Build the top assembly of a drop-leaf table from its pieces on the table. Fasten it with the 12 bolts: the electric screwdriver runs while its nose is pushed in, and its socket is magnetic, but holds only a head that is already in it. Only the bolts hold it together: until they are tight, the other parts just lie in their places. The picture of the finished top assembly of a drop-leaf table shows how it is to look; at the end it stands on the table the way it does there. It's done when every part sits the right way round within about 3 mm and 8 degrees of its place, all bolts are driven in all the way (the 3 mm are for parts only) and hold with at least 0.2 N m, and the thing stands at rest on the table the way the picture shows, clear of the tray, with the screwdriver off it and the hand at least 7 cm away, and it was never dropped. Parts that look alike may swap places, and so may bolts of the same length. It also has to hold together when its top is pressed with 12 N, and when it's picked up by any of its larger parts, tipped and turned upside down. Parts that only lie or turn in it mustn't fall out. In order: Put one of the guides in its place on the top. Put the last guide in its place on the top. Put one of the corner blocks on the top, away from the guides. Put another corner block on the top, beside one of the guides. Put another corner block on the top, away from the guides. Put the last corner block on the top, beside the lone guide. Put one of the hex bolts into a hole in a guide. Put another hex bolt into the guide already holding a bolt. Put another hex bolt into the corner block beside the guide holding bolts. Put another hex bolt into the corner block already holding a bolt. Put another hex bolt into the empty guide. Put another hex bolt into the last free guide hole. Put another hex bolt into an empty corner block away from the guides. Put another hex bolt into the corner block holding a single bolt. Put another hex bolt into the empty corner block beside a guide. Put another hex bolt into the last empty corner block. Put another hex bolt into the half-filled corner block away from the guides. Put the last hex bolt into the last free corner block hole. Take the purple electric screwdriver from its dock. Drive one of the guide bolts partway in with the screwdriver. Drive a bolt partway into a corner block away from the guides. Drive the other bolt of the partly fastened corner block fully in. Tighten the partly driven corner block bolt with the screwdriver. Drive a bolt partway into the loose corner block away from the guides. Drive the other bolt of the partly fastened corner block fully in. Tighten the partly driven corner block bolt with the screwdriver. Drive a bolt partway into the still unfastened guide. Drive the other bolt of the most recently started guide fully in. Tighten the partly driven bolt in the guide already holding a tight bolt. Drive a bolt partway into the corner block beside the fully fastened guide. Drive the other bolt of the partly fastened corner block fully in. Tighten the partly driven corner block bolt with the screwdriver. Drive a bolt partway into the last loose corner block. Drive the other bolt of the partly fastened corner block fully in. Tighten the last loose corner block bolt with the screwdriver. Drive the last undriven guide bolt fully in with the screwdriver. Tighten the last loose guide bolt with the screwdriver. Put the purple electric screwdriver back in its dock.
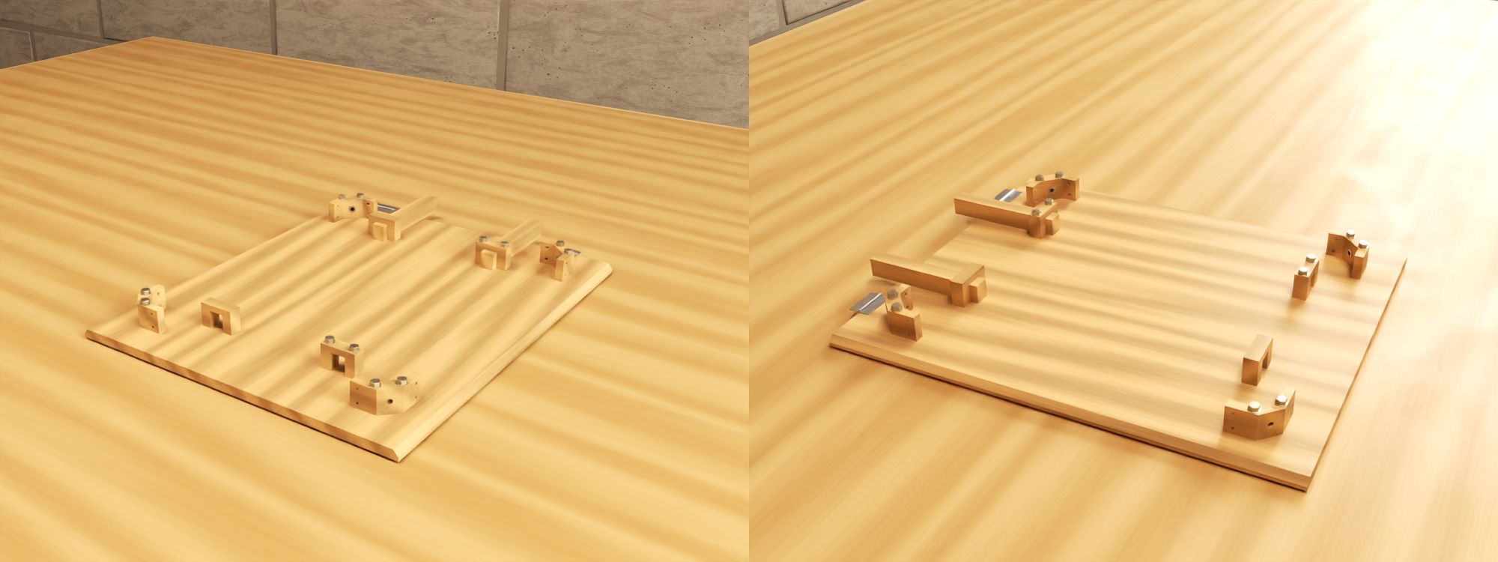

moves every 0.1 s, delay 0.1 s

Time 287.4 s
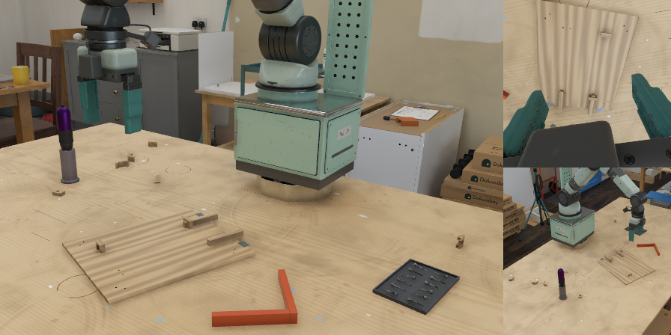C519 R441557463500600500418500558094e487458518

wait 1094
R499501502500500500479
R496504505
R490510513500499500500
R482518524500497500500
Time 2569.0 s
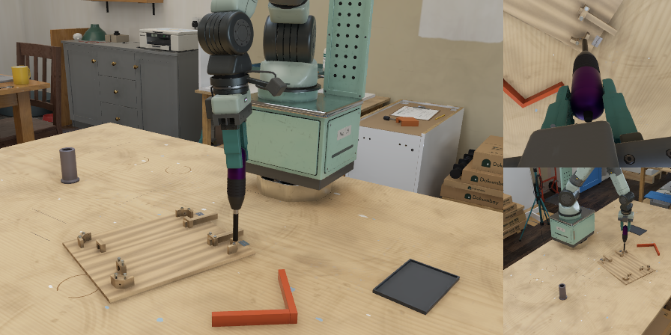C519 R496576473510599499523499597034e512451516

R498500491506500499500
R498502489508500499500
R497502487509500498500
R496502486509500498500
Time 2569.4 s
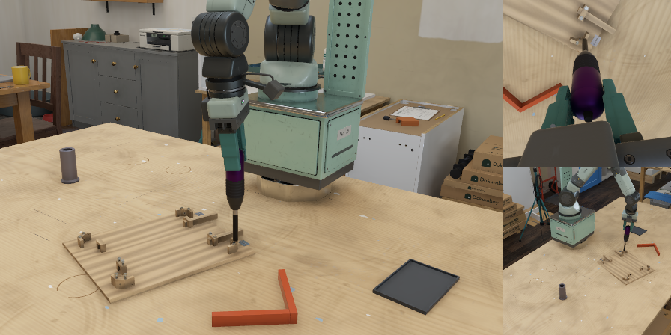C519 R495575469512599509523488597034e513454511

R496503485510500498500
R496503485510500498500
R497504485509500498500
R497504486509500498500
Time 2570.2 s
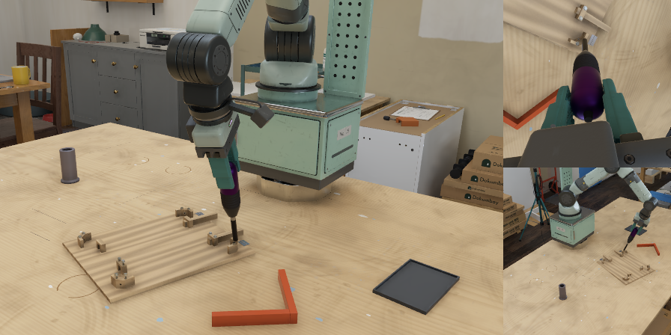C519 R492578458519592535522461590034e510471494

R499496497
R501491502498500501500
R503486509493500502500
R501482510491500502500
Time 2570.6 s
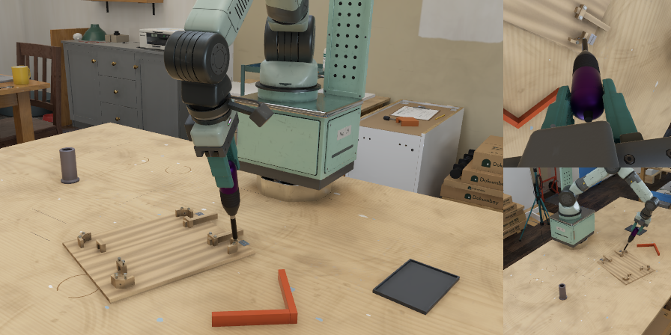C519 R492576458519592534522462590034e510472494

R495480505494500502500
R486481496496500501500
R475483488495500501500
R467486483493500502500
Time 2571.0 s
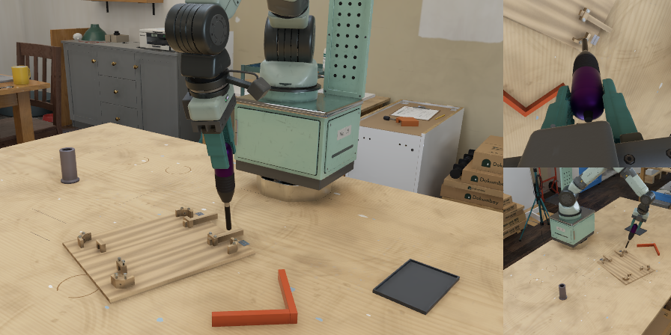C519 R489569459516595525522471593034e511464501

R463490481493500502500
R463493480493499502500
R462496480493500502500
R462497479493500502500
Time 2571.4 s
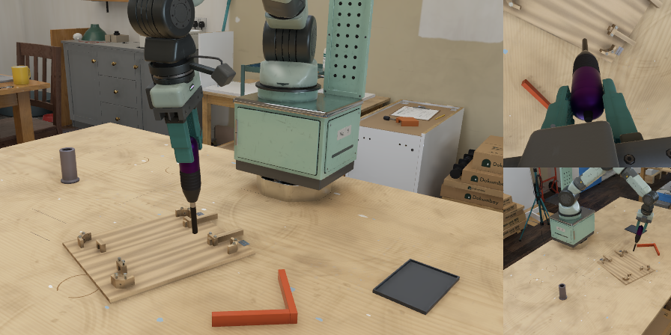C519 R474565451513598515523482596034e505465501

R463499480493500502500
R463499479493500502500
R464501480493500502500
R468503482493500502500
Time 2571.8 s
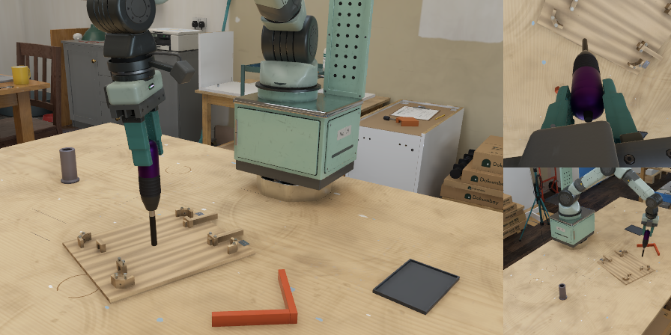C519 R458565443511599506523492597034e497471499

R476505487494500501500
R483506491496500501500
R490506495
R496504497
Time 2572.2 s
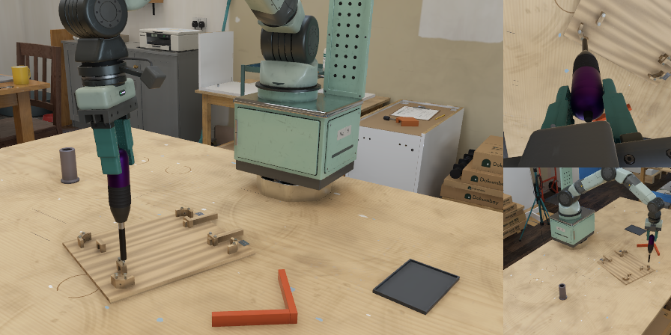C519 R449567438509600499523499597034e490476498

hold
hold
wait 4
R500499501499500500500
hold
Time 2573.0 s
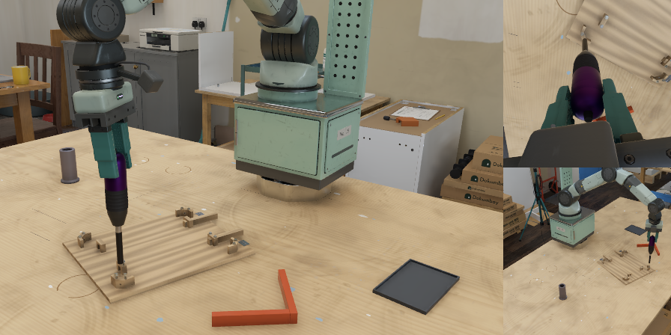C519 R449568438509600499523499597034e490478497

hold
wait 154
R500499499
R503500499
R505502499
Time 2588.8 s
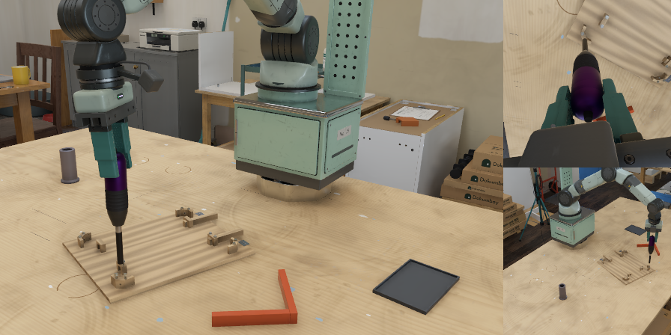C519 R449568438509600498523500597034e490477498

R504505499
R502508499
R501507500
R501504500
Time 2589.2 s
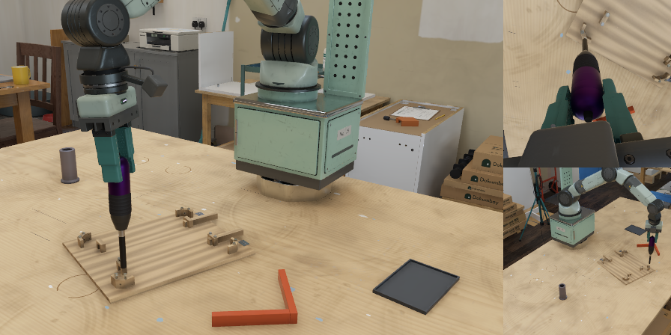C519 R450570437509600498523500597034e490478497

R500501500
R500501500
hold
hold
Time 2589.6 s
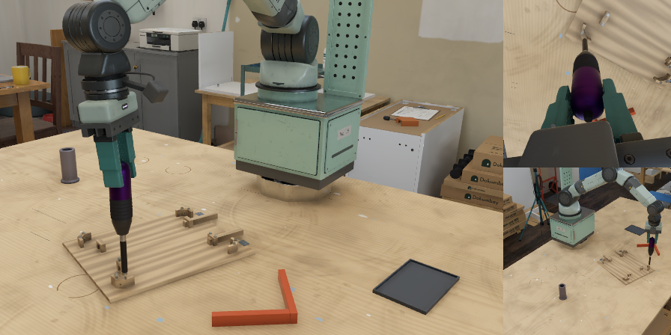C519 R450572437509600498523500597034e490478497

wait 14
R500500500
R500503500
R500505500
R500505500
R500506501
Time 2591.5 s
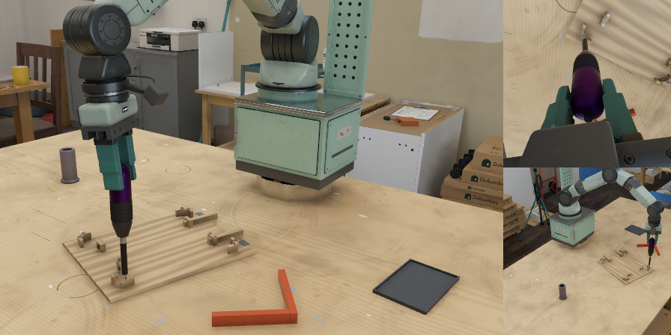C519 R450573437509600498523500597034e490479496

R500505501500500500500
hold
hold
R500504501
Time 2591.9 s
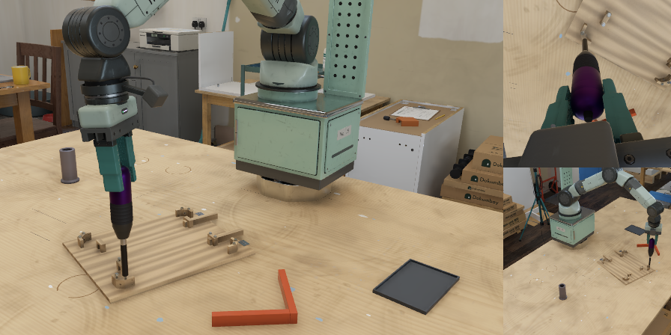C519 R450574437510600498523500597034e490479496

hold
R500505501
hold
hold
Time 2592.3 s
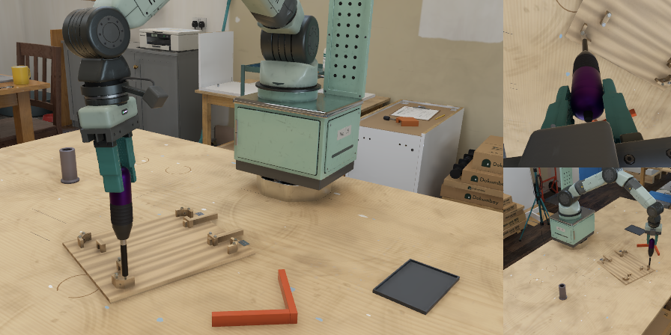C519 R450574437510600498523500597034e490479496

hold
R500505501
hold
hold
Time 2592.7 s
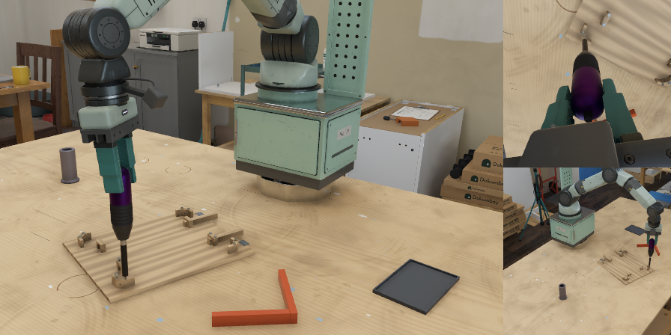C519 R450574437510600498523500597034e490479496

hold
hold
R500505501
hold
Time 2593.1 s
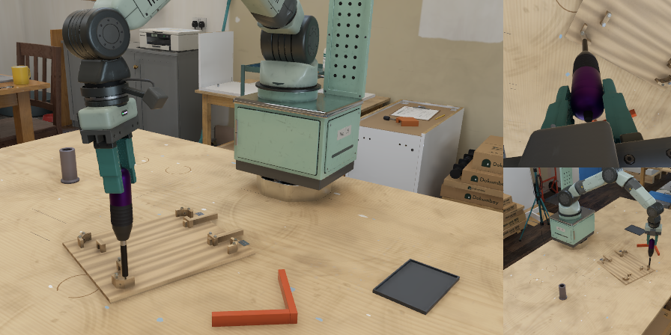C519 R450574437510600498523500597034e489479496

hold
hold
hold
hold
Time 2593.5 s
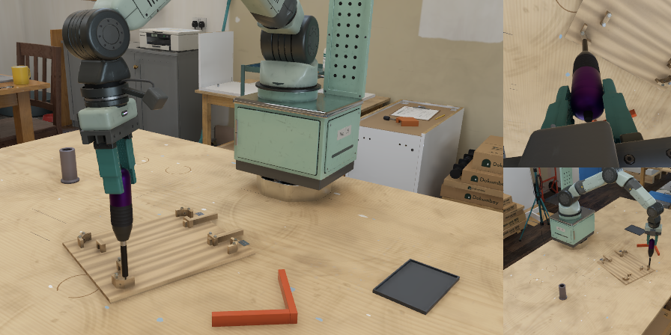C519 R450575437510599498523500597034e489479496

hold
hold
hold
hold
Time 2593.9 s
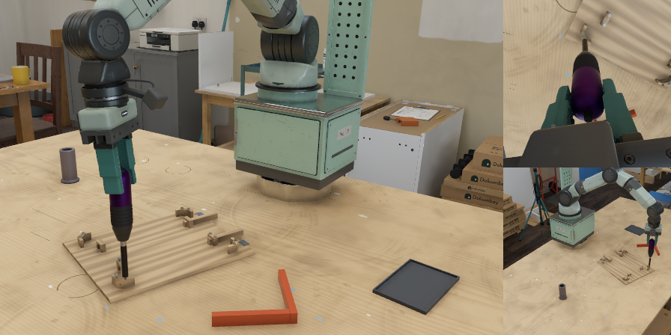C519 R450575437510599498523500597034e489479496

hold
hold
hold
hold
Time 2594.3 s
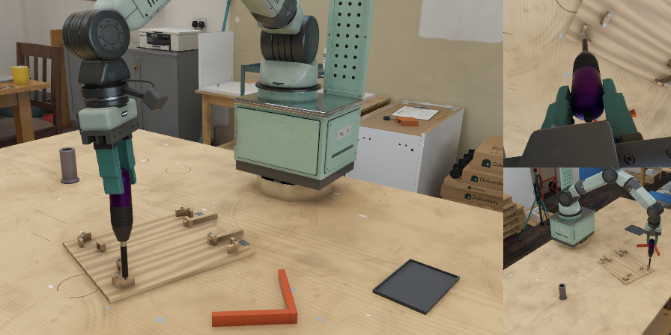C519 R450575437510599498523500597034e489479496

hold
hold
hold
hold
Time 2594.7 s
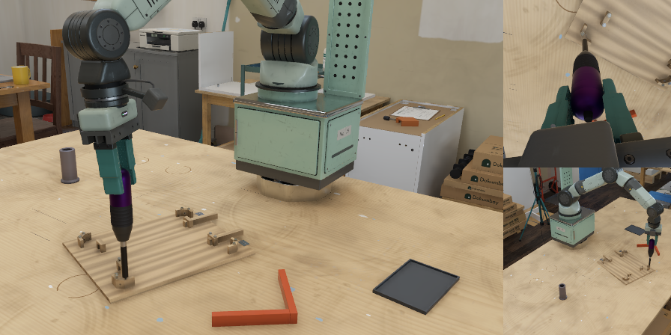C519 R450575437510599498523500597034e489479496

hold
hold
hold
hold
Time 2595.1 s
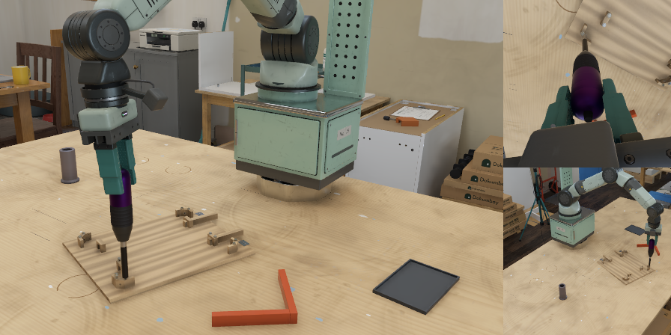C519 R450575437510599498523500597034e489479496

hold
hold
hold
hold
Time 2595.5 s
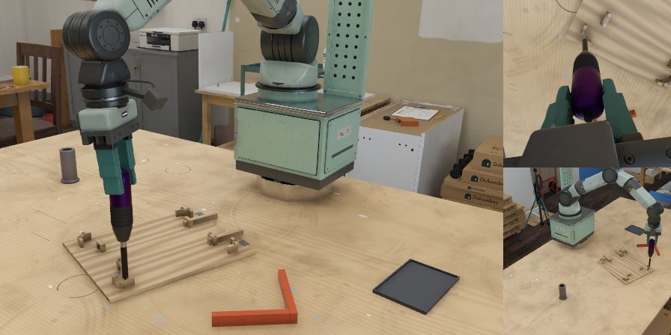C519 R450575437510599498523500597034e489479496

hold
hold
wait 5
R501502503499500501500
R502500507497500501500
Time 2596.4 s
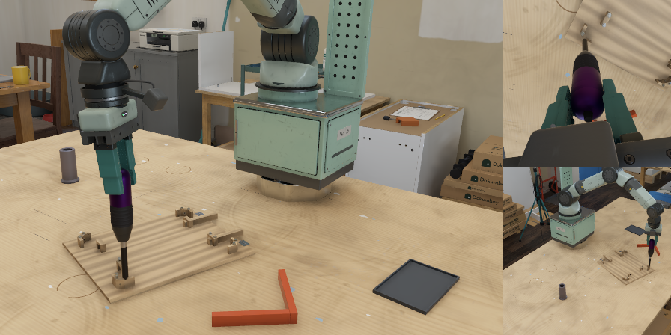C519 R450575437510600497523500597034e489479496

R502500510494500502500
R503502513492500502500
R503503515490500502500
R504503517489500502500
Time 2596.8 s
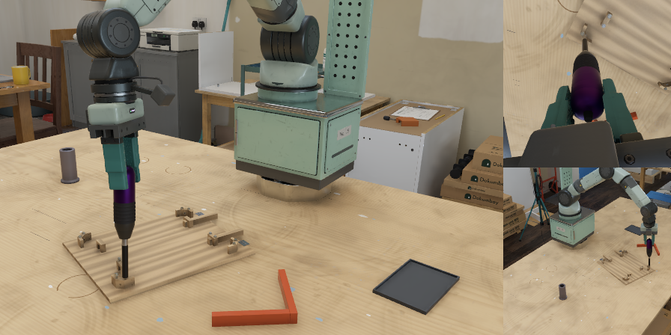C519 R451575441507599487523511597034e490473501

R504503517489500503500
R505504517489500503500
R504505517489500502500
R503506517489500502500
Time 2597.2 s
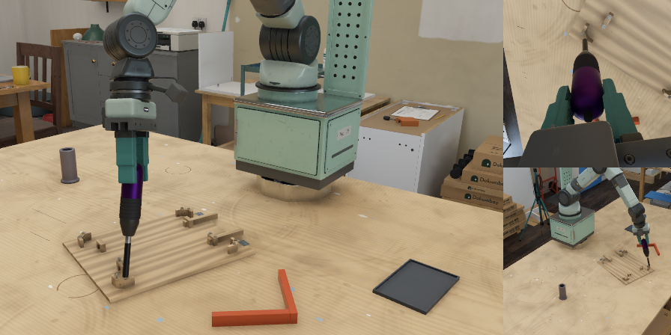C519 R453576448502595470522529593034e488464511

R503506515491500502500
R503506513492500501500
R503505510494500501500
R502503508496500500500
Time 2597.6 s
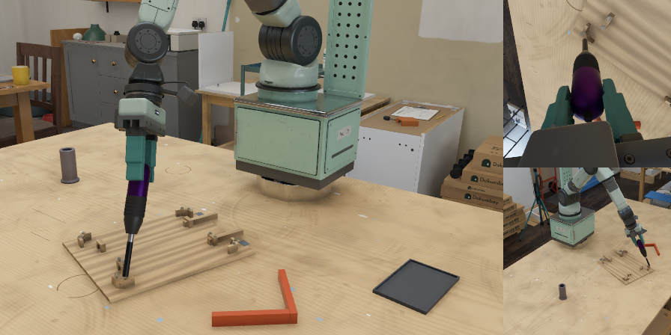C519 R454578454499590456521543588034e479461523

R501499504
R500495500
R499488492506499499500e524494482
R496482485510500498500
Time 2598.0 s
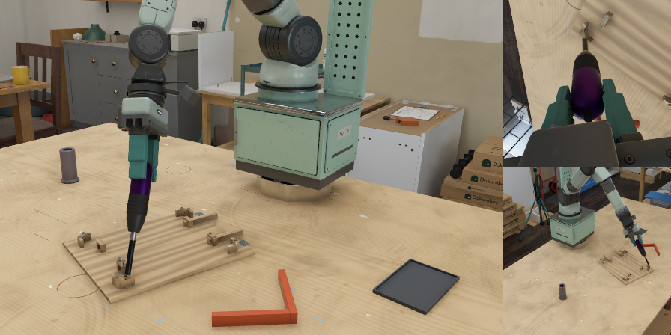C519 R455578455500589455521544587034e475461527

R496480483512500498500
R495484486510500498500
R491486484512500498500
R487486480514500497500
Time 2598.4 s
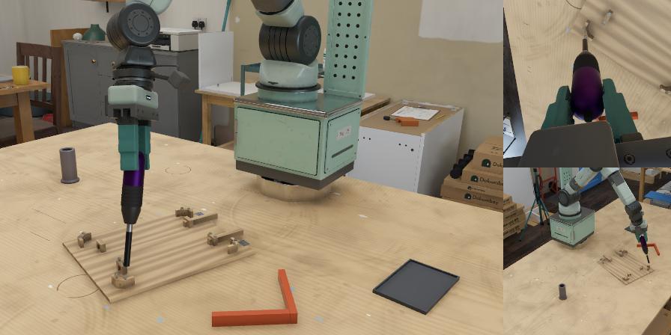C519 R453571449504595470522528593034e487460516

R484488477516500497500
R482494479515501497500
R485500482513500498500
R490502487509500498500
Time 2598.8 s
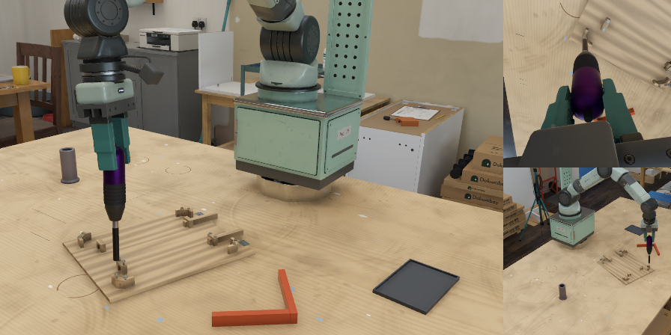C519 R446567441508599492523505597034e489471503

R496502493504500499500
R498500497
hold
R500499500
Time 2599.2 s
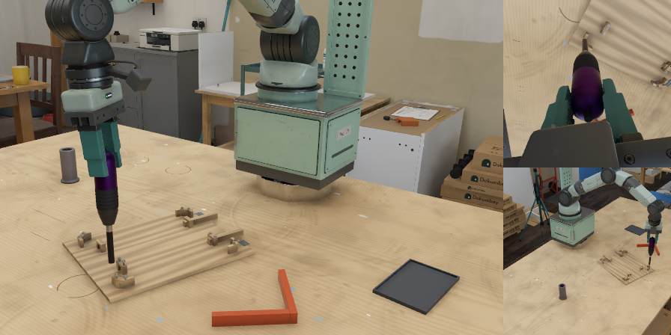C519 R444568438509600498523500597034e486479498

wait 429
R502500499
R505502498
R506505498
R504508499
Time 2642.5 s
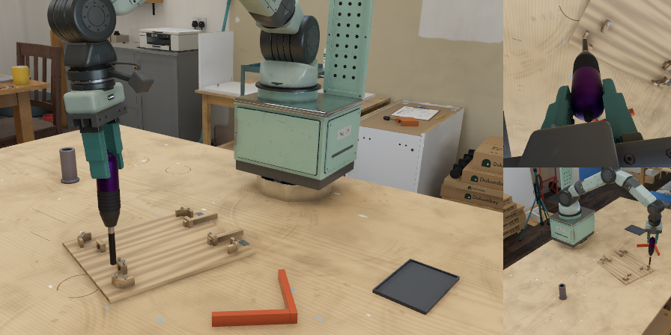C519 R446569438509600498523500597034e487479498

R502507500
R501505500
R500502500
hold
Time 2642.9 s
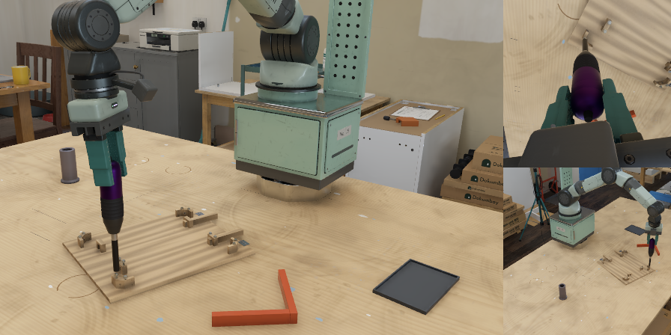C519 R447572438509600498523500597034e487479497

R500500500
hold
hold
hold
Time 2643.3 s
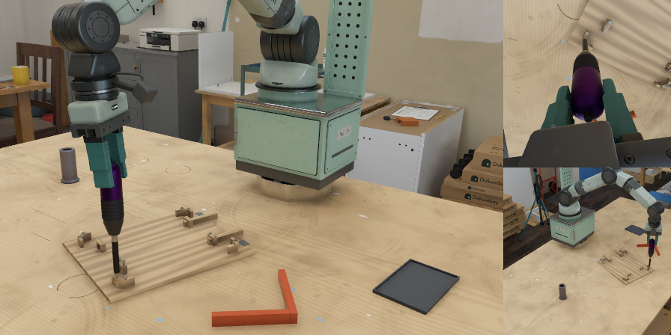C519 R447572438509600498523500597034e487480497

hold
hold
hold
hold
hold
hold
hold
hold
hold
hold
hold
hold
R499499500
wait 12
R500501500
R500503500
R500505500
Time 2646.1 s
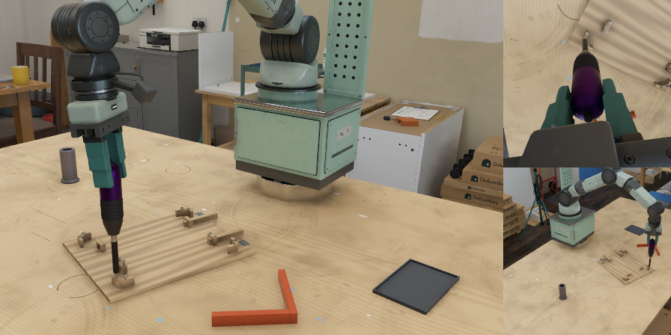C519 R446572438509600498523500597034e487480497

R500505500
R500506501
hold
hold
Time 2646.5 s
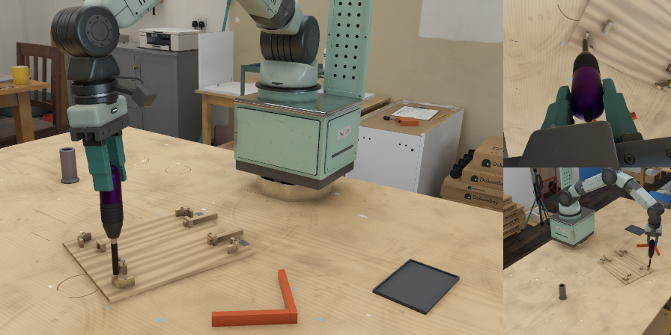C519 R446574438509600498523500597034e487481497

hold
R500503500
R500504500
hold
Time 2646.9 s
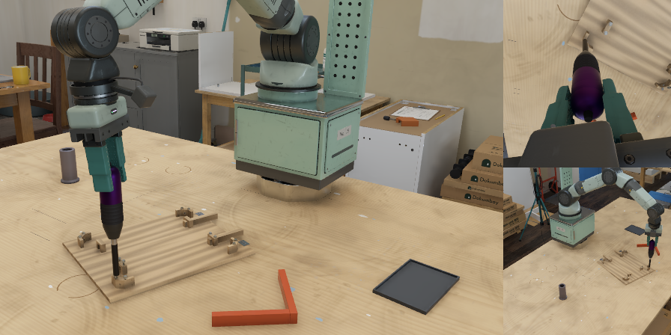C519 R446574438510600498523500597034e486481497

hold
R500504501
hold
R500504500
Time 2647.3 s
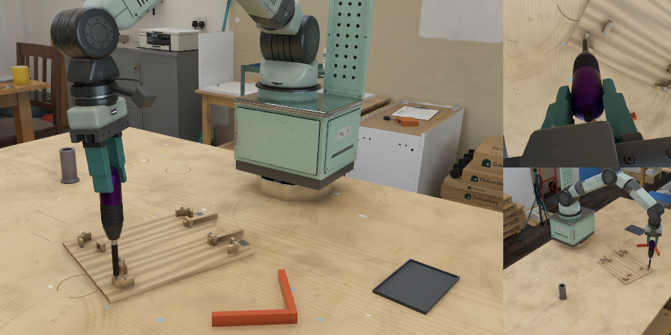C519 R446574438510600498523500597034e486481497

R501504500
hold
hold
R500504501
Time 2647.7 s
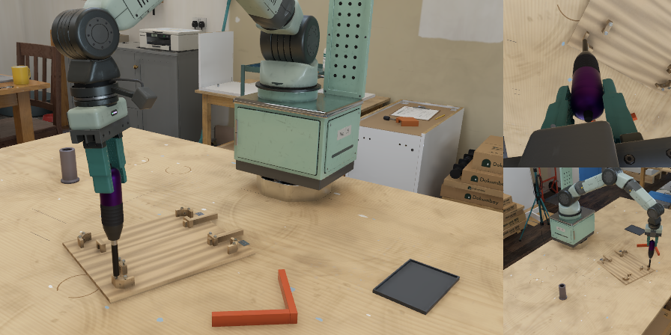C519 R446574438509600498523500597034e486481497

hold
hold
R500504500
hold
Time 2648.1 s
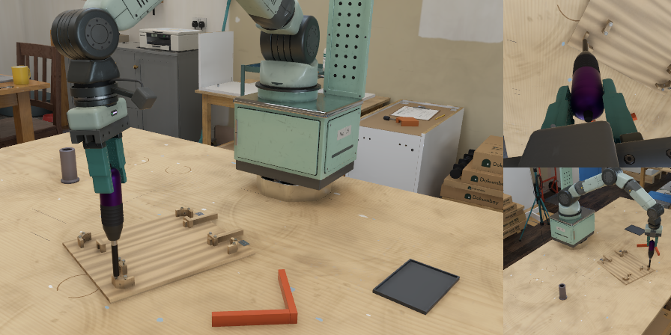C519 R446575438510600498523500597034e486481497

hold
hold
hold
hold
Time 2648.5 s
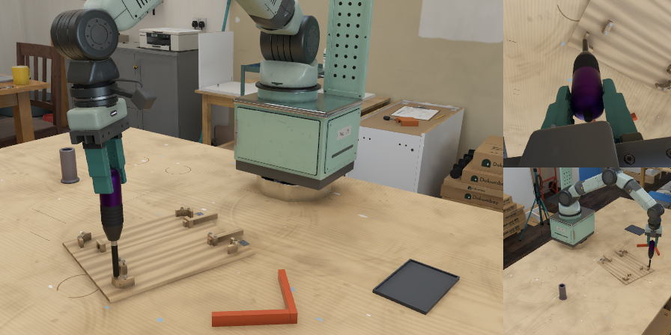C519 R446575438510600498523500597034e486481497

hold
hold
hold
R501504501
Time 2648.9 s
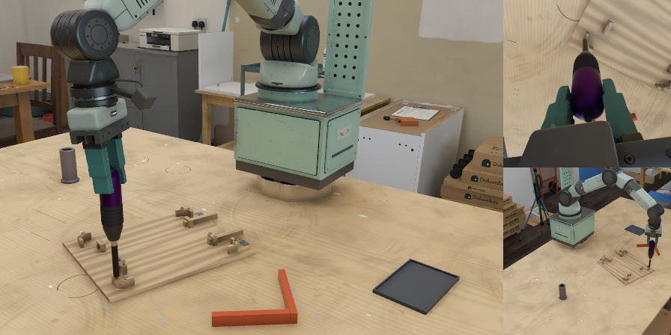C519 R446575438510600498523500597034e486481497

R501505501
hold
R500504500
hold
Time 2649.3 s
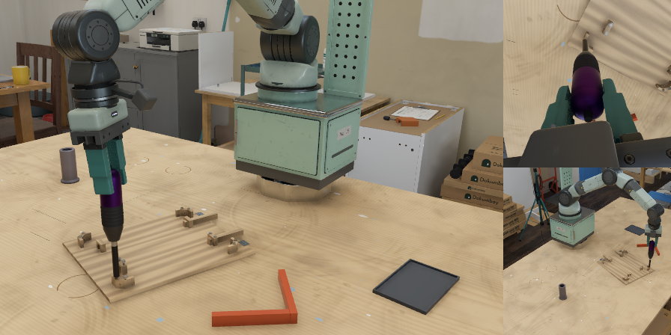C519 R446575438510600498523500597034e486481497

hold
R500505501
hold
hold
